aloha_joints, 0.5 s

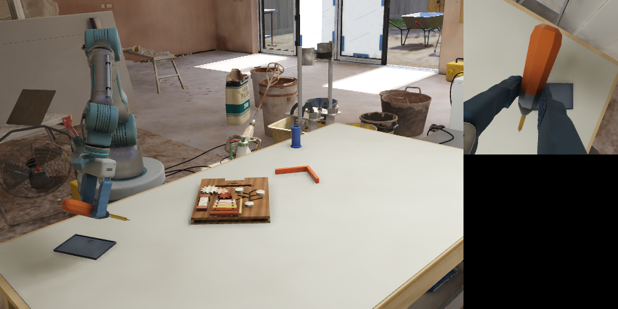R joints 32 27 92 -19 51 -122, 518 -381 144, 3 -32 -95, -98 -18 3, 33. Torso joints 16. Base. Camera 1688 -879 713, -71 62 -34, 67 74 -5
[0.559, 0.463, 1.612, -0.340, 0.888, -2.125, 0.37, 0.016, 0.000, 0.000, 0.000]

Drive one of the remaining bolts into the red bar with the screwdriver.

[0.234, 0.380, 1.744, -0.744, 0.986, -1.503, 0.22, 0.016, 0.000, 0.000, 0.000]
